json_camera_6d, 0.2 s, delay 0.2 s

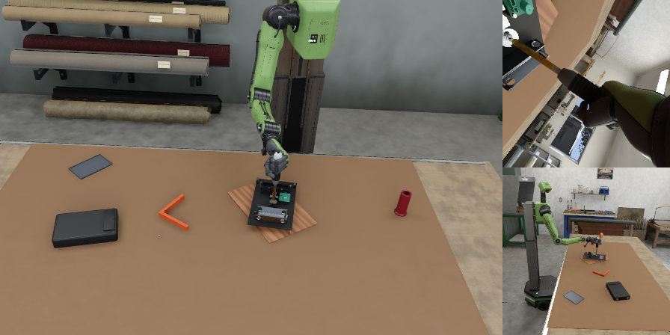R 52 17 1596, -54 54 -65, 84 39 -37, 0, tips 35 64 103, 20 38 67, 5 37 66, -9 36 59. Base. Camera 1953, 4 -80 -60
{"arm": {"position": [0.052, 0.017, 1.596], "rotation": [-0.049, 0.750, 0.660, 0.843, 0.385, -0.375], "gripper": 0.000, "thumb": [0.035, 0.064, 0.103], "index": [0.020, 0.038, 0.067], "middle": [0.005, 0.037, 0.066], "ring": [-0.009, 0.036, 0.059]}, "base": [0.000, 0.000, 0.000]}

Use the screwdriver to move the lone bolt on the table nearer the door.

{"arm": {"position": [0.054, 0.011, 1.592], "rotation": [-0.049, 0.750, 0.660, 0.843, 0.385, -0.375], "gripper": 0.000, "thumb": [0.034, 0.065, 0.102], "index": [0.021, 0.044, 0.058], "middle": [0.005, 0.047, 0.060], "ring": [-0.010, 0.044, 0.053]}, "base": [0.000, 0.000, 0.000]}
